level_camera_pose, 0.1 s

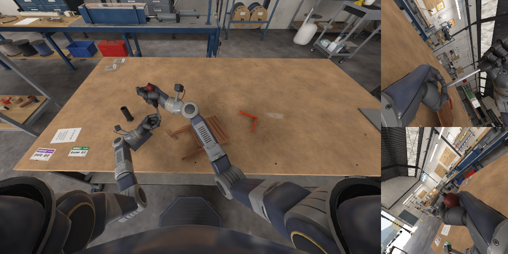R -224 352 399, -97 -1 -23, -23 -6 97, 0, tips 35 65 102, 21 39 67, 5 37 67, -9 32 63, -22 31 60. L -151 531 414, 98 -20 0, 0 0 -100, 0, tips 17 -41 106, 19 -53 108, 7 -45 63, -10 -43 56, -22 -42 51. Base. Head 0 55. Camera 699, 0 82 57, 100 0 0
R444588350403499477477494597000t500500500i500500500m500500500r500500500l500500500 L462633354598480500500500400000t500500500i500500500m500500500r500500500l500500500 B500500500 E500500

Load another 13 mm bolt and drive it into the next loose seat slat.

R444589350403498477477494597000t498503498i501508489m499506491r499509492l500509488 L462632354598480500500500400000t503485490i503515489l501501501
